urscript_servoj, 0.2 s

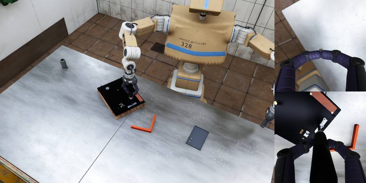R joints 111 33 -110 67 -85 19 41, 486 -346 168, 3 4 -100, 15 99 4, 22, tips 0 -19 145, 0 20 146. L joints 105 39 -125 53 -75 24 -113, 473 477 97, 0 0 -100, 80 -60 0, 0, tips 0 8 130, 0 -5 131. Torso joints 444. Base. Camera 1404 -58 1270, -64 -17 -75, -25 97 0
servoj([1.9355, 0.5767, -1.9208, 1.1658, -1.4754, 0.3282, 0.7134]) # right
rq_move(211) # right
set_thumb([0.000, -0.019, 0.145]) # right
set_index([0.000, 0.020, 0.146]) # right
servoj([1.8377, 0.6838, -2.1806, 0.9174, -1.3004, 0.4150, -1.9750]) # left
rq_move(255) # left
set_thumb([0.000, 0.008, 0.130]) # left
set_index([0.000, -0.005, 0.131]) # left
set_torso([0.444])
set_base([0.000, 0.000, 0.0000])

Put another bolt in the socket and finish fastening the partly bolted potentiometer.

servoj([1.9589, 0.5945, -1.9708, 1.1534, -1.4443, 0.3886, 0.6843]) # right
rq_move(241) # right
set_thumb([0.000, 0.009, 0.131]) # right
set_index([0.000, -0.021, 0.121]) # right
servoj([1.8381, 0.6877, -2.1787, 0.9230, -1.2996, 0.4116, -1.9733]) # left
set_thumb([0.000, 0.004, 0.127]) # left
set_index([0.000, 0.003, 0.126]) # left
set_base([0.000, 0.000, 0.0005])
